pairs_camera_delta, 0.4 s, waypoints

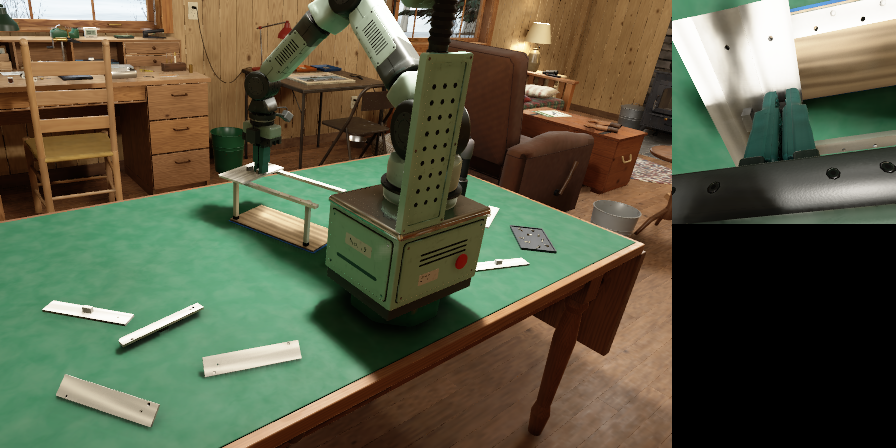R -203 -153 1426, -8 90 42, 84 29 -46, 7. Camera 1392, 8 -90 -42

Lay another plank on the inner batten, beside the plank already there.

position x=+1 y=+2 z=+1 rotation rx=-0.1 ry=+0.4 rz=+0.3 grip=+14
